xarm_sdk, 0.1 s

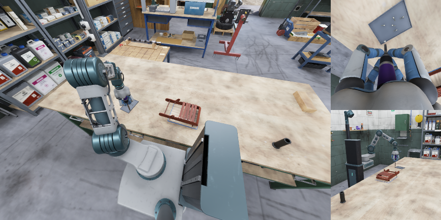R 387 -359 128, 1 -1 -100, -100 -5 -1, 20, tips 0 -20 155, 20 0 156, 0 19 156, -20 0 154. Base. Head -75 54. Camera -41 92 778, 15 -57 -81, -97 -26 0
arm.set_servo_cartesian([386.7, -358.6, 128.5, -179.6, -0.7, -87.1])
arm.set_gripper_position(106)
arm.move_thumb(0.0, -20.2, 155.5)
arm.move_index(19.9, 0.0, 155.6)
arm.move_middle(0.0, 18.8, 155.7)
arm.move_ring(-20.0, 0.0, 154.5)
base.move(0.0, 0.0, 0.0)
head.move(-75.0, 54.0)

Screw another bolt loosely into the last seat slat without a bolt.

arm.set_servo_cartesian([386.6, -358.6, 129.3, -179.6, -0.8, -87.1])
arm.set_gripper_position(25)
arm.move_thumb(0.0, 5.8, 139.5)
arm.move_index(-18.1, -11.0, 127.6)
arm.move_middle(1.0, -5.3, 141.6)
arm.move_ring(17.0, -10.0, 126.5)
base.move(0.1, 0.0, 0.0)
